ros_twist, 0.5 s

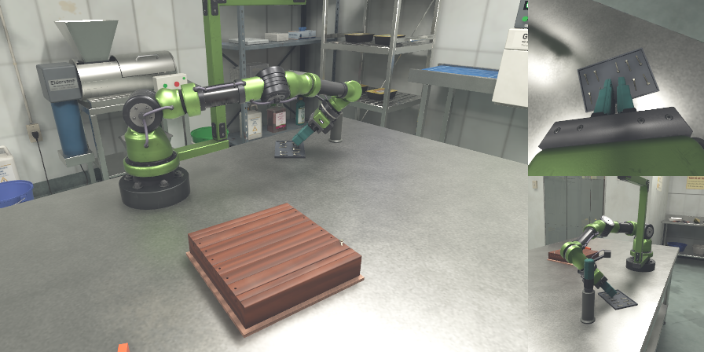R 1 489 37, -52 -45 -72, -65 76 -1, 11. Camera 847 -312 432, -72 56 -41, 62 78 -2

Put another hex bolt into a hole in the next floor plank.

twist: {linear: {x: -0.009, y: 0.007, z: -0.001}, angular: {x: -0.01, y: 0.02, z: 0.03}}
gripper: {position: 0.011}
